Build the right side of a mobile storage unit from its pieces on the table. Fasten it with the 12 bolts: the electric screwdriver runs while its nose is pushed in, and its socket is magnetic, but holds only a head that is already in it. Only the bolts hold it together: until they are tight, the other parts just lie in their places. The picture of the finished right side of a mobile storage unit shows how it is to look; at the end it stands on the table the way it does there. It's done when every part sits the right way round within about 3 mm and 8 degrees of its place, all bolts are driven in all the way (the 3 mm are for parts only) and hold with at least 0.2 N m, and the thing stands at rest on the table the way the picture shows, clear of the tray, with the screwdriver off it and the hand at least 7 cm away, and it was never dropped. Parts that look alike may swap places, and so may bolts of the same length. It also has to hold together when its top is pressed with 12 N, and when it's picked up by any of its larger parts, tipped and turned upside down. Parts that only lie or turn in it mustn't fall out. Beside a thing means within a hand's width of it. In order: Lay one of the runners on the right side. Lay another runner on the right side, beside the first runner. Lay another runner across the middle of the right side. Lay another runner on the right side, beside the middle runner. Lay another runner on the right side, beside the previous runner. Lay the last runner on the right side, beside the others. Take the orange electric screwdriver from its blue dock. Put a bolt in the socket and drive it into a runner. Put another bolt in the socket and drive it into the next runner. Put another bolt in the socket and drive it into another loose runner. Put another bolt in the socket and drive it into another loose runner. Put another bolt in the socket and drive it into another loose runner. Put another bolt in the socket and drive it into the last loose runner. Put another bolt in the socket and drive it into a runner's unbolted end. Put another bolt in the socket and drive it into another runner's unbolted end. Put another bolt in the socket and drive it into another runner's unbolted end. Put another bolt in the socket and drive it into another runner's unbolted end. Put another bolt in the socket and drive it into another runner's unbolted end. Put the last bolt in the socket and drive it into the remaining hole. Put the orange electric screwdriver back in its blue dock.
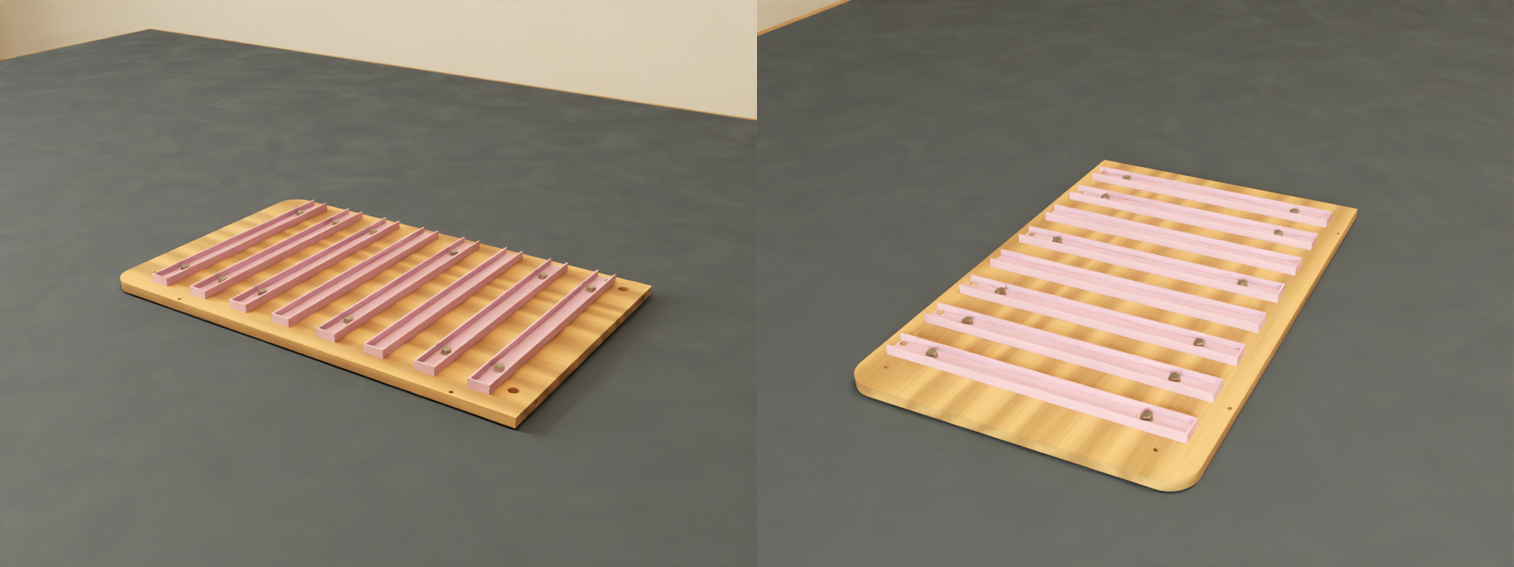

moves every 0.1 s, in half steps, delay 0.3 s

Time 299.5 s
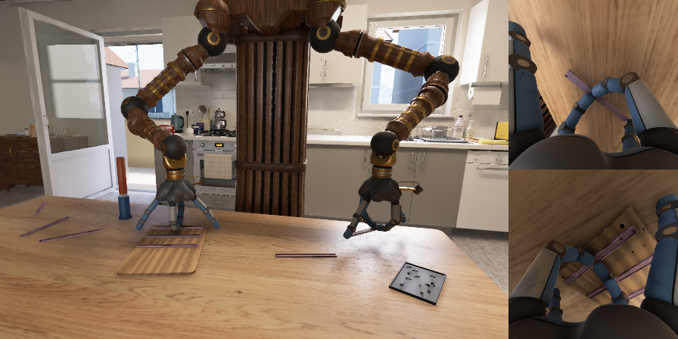C511 R435600484499600504505504400006t500487662i632500668m500513663r369500669e374500560 L602595473500600500548500412001t500510662i637500665m500489661r368500669e669464525

hold
hold
Lt500499500
hold
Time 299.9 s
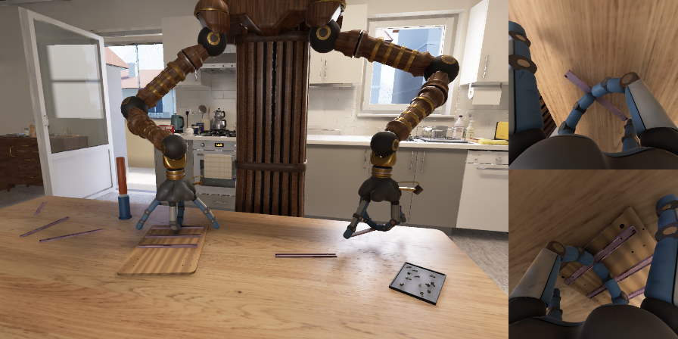C511 R435600484499600504505504400006t500487663i632500668m500513663r369500669e374500560 L602595473500600500548500412001t500510662i637500665m500490661r368500669e669464525

hold
Lm500501500
hold
hold
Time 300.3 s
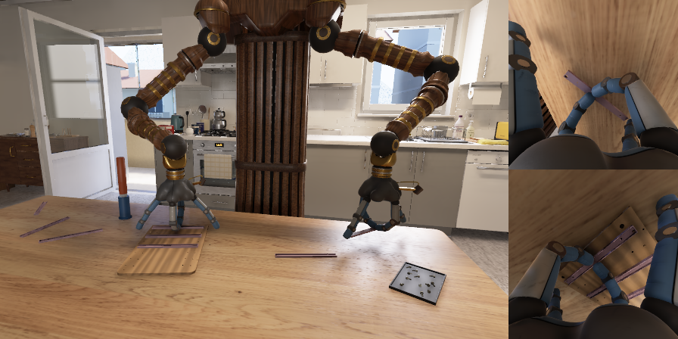C511 R435600484499600504505504400006t500487663i632500668m500513663r369500669e374500560 L602595473500600500548500412000t500510662i637500665m500490661r368500669e669464525

Lm500501499
hold
hold
Lt500499500
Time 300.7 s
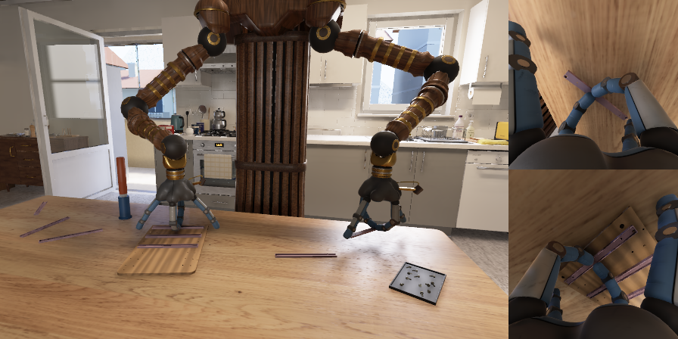C511 R435600484499600504505504400006t500487663i632500668m500513663r369500669e374500560 L602595473500600500548500412000t500510662i637500665m500491661r368500669e669464525

hold
hold
Lm500501500
Rm500497498
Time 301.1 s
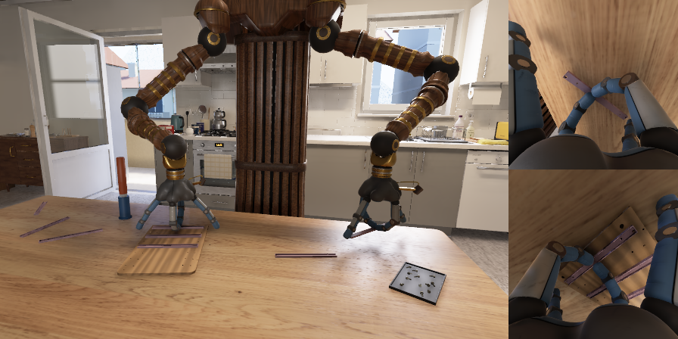C511 R435600484499600504505504400006t500487663i632500668m500513663r369500669e374500560 L602595473500600500548500412000t500509662i637500665m500491661r368500669e669464525

hold
Lm500502499
Lt500499499
hold
hold
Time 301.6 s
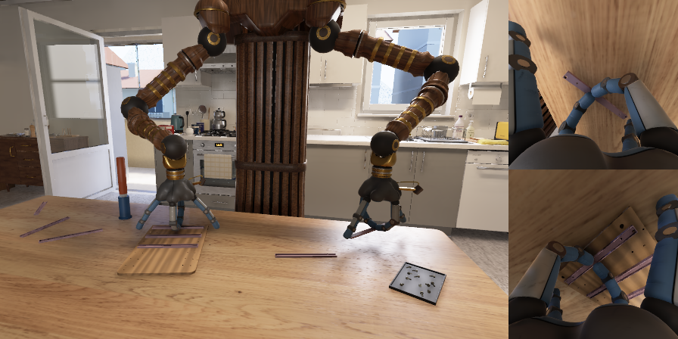C511 R435600484499600504505504400006t500487663i632500668m500513663r369500669e374500560 L602595473500600500548500412000t500509662i637500665m500491662r368500669e669464525

hold
hold
hold
hold
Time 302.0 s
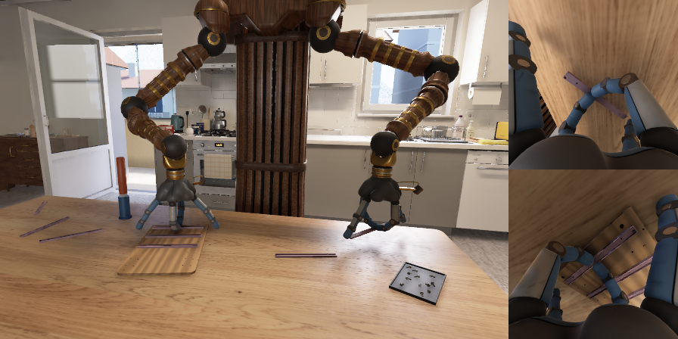C511 R435600484499600504505504400006t500487663i632500668m500513663r369500669e374500560 L602595473500600500548500412000t500509662i637500665m500491661r368500669e669464525

hold
hold
hold
hold
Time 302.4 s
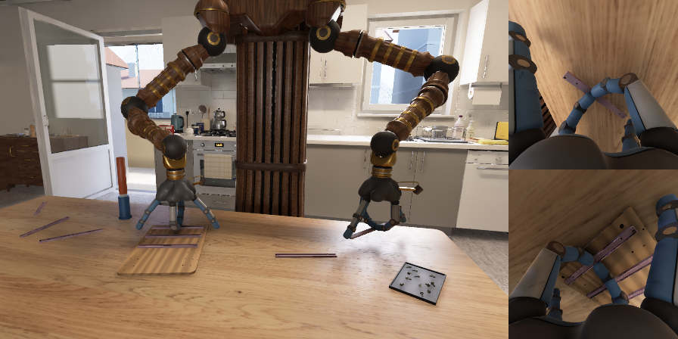C511 R435600484499600504505504400006t500487663i632500668m500513663r369500669e374500560 L602595473500600500548500412000t500509662i637500665m500491661r368500669e669464525

hold
hold
hold
hold
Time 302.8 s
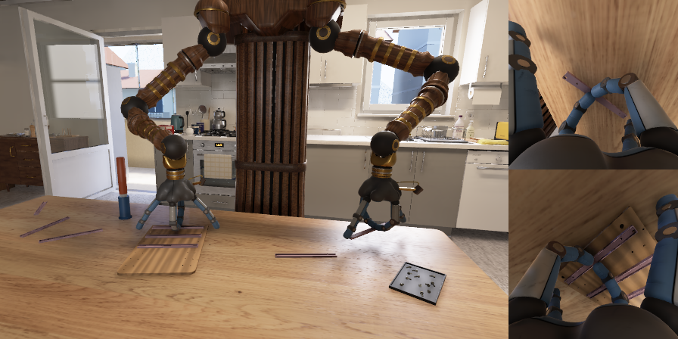C511 R435600484499600504505504400006t500487663i632500668m500513663r369500669e374500560 L602595473500600500548500412000t500509662i637500665m500491661r368500669e669464525

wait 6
Rt500502498
hold
hold
hold
hold
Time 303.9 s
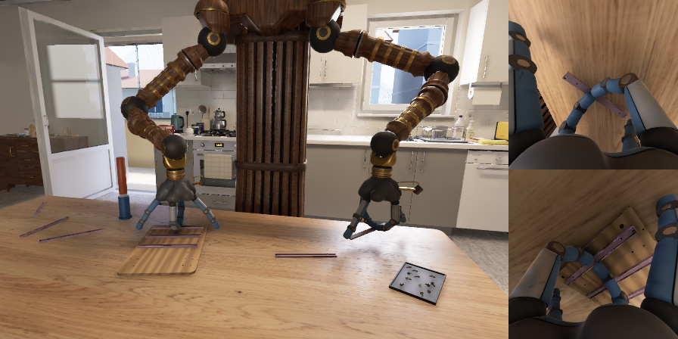C511 R435600484499600504505504400006t500487662i632500668m500513663r369500669e374500560 L602595473500600500548500412000t500509662i637500665m500491661r368500669e669464525

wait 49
Rt500502499
hold
hold
hold
hold
hold
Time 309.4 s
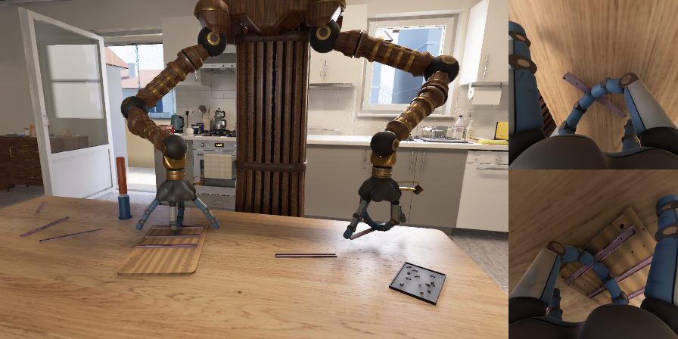C511 R435600484499600504505504400007t500487662i632500668m500513663r369500669e374500560 L602595473500600500548500412000t500509662i637500665m500491661r368500669e669464525

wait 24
Rm500498498
Rt500501499m500499499
Rt500499500m500501500
Rm500501500
Rt500497500m500502500
Rt500497500m500503500
Rt500496500i507500495m500504500r493500495
Ri510500493r490500492
Ri511500492r489500491
Ri508500494r492500493
Ri505500496r494500496
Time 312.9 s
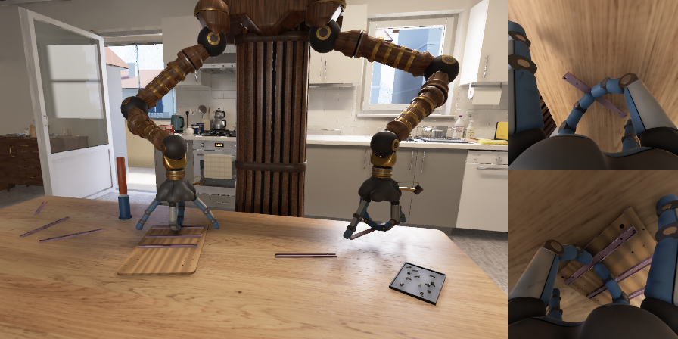C511 R435600484499600504505504400015t500483663i637500665m500517663r364500665e374500560 L602595473500600500548500412000t500509662i637500665m500491661r368500669e669464525

R500492502 L494494501502500502500
R500482502i501500499 L484490501501500506500
R502468502498500496500 L470484501501502512500
R504454500499504492500 L455476504502502518500
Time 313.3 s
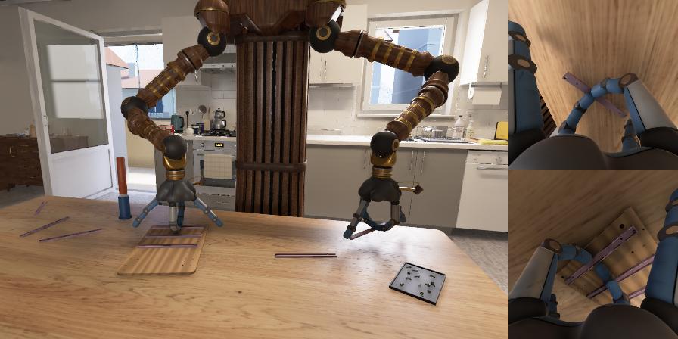C511 R435600484500600504505504400016t500482663i645500658m500518663r355500658e374500560 L601595473499600500548500412000t500509662i637500665m500491661r368500669e669463524

R512454499499508484500i502500498r499500500 L442466503504502526500
R520464496498512474500e496504528 L428462500505504531500
R527468492497516468500 L422460499507504535500
R527468488497518468500 L420460499507504535500
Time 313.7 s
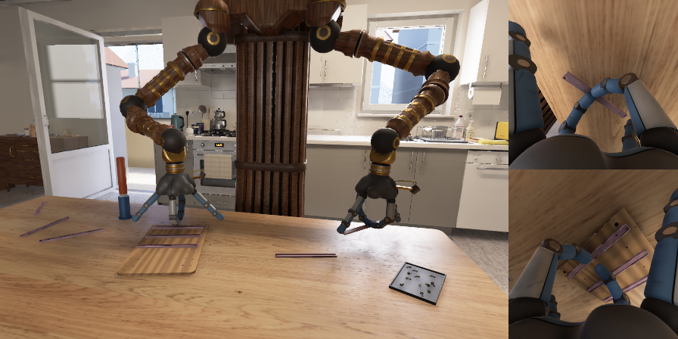C511 R437591483506600503502503400016t500482663i644500659m500518663r354500658e372499563 L591590473486599502546508412000t500509662i637500665m500491661r368500669e669462525

R529470490497516468500 L422462501507504535500e495522510
R529470492497516466500 L422464501507504537500
R529472494497516466500 L419466503505502537500
R527472492499516468500t500499501m500501500 L417468503505502535500
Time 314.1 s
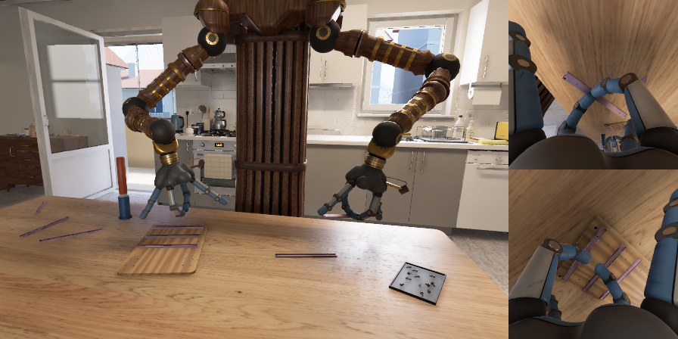C511 R445584481530595499490502401016t500482663i644500659m500518663r355500658e372502571 L573581473462592508539524411000t500509662i637500665m500491661r368500669e669464525

R527472490501514466500 L415474503505504537500
R527474490501514466500t500499500 L413480502505504537500
R527472490501514466500 L413482502505502537500e465572513
R529470492501514466500 L414480498505502535500
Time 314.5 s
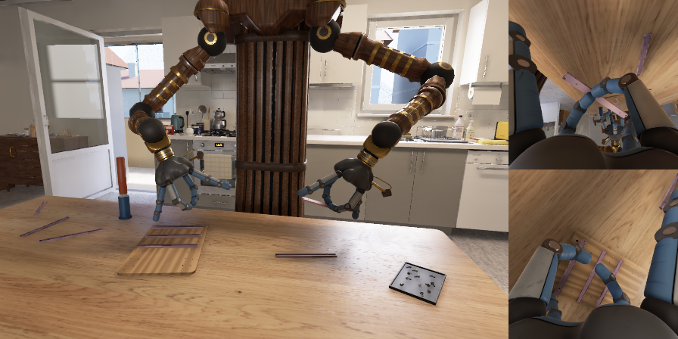C511 R452577478553585493479506402017t500482663i644500659m500518663r355500659e377508580 L554574473439578512528536411000t500509662i637500665m500491661r368500669e665474529

R529472494503512466500 L414480498503500534500
R529472492503512464500t500499500m500501500 L414482500503500536500
R527472492503510464500 L413484502503502536500e440578515
R527472492505510466500 L412484500503502534500
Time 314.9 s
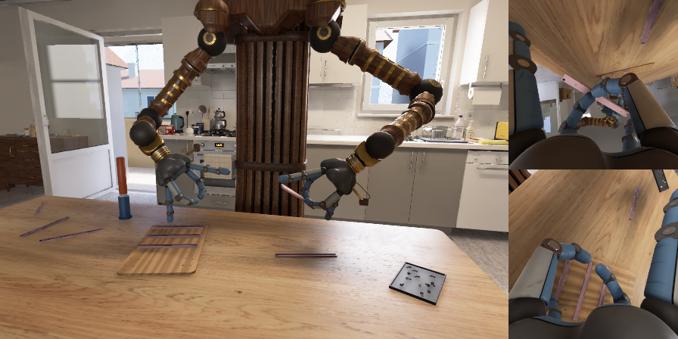C511 R458571476570571489471513405018t500481663i644500659m500519663r355500659e383514585 L536570472423561516517544412000t500509662i637500665m500491661r368500669e657490532

R529472492507510466500 L412484498503500534500
R531470493505508464500 L414482500503500534500
R531470493505508464500 L417482503503500534500e421564509
R531472491507506464500 L417484503503500532500
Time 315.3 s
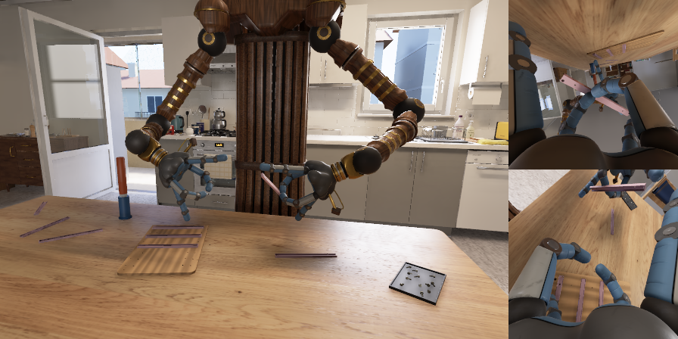C511 R466564474586548484469526409020t500480663i644500659m500519663r355500659e392520588 L514565472408534518501550413000t500509662i637500665m500491661r368500669e642507535

R533474491507506464500e541522490 L425486503504500528500
R533474491507506464500 L438488503504500524500
R531472493507504466500 L456490502502500518500
R531474495505504468500 L472492502501500512500
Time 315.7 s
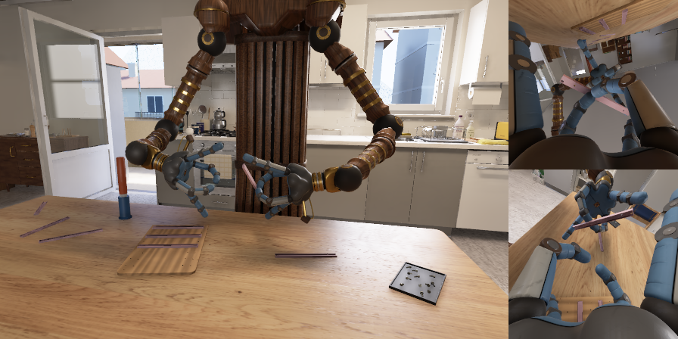C511 R473557471595524481473539412020t500480663i644500659m500520663r355500659e401526588 L496561472403510520488551415000t500509662i637500665m500491661r368500669e624520537

R522480496504504476500 L488496503
R514488499503502486500
R508494501501502492500
hold
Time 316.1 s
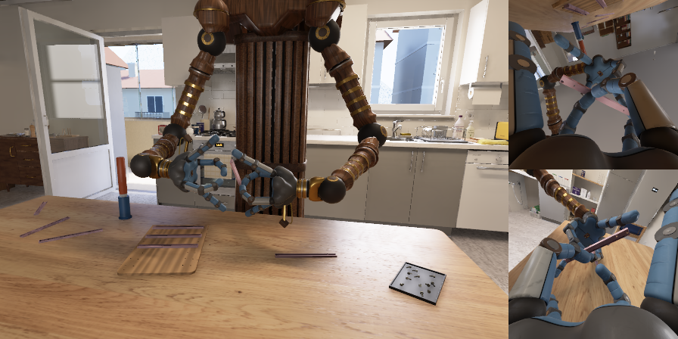C511 R479551469598503479480549415020t500480663i644500659m500520663r355500659e411530587 L488559472402500520483550415000t500509662i637500665m500491661r368500669e616525537

R500498502500500500500
R500498502
hold
hold
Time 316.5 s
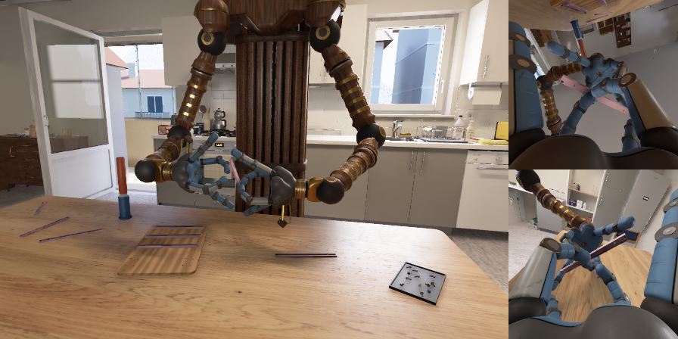C511 R480550469597500478481550416020t500480663i644500659m500520663r355500659e413531587 L489559472402501520483550415000t500509662i637500665m500491661r368500669e616525538

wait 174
R502500502502500498500
R506500501504500496500
R512500497510502495500
R521502494515502491500
